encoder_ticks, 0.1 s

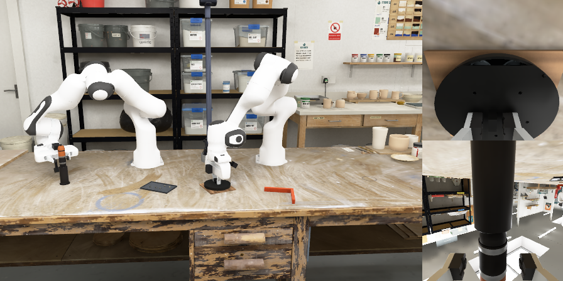R joints -29 51 -54 121 84 120 -165, 319 -745 121, 79 58 -21, -60 80 0, 55. L joints 2 35 36 130 -47 28 -172, 433 10 34, 0 0 -100, 93 37 0, 20. Camera 2013 -113 618, -97 6 -24, 6 100 0
1713,2624,1437,3420,3002,3414,166,55,2068,2450,2460,3529,1516,2366,87,20

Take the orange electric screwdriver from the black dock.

1729,2613,1440,3434,3010,3402,170,55,2068,2449,2460,3529,1516,2366,87,20
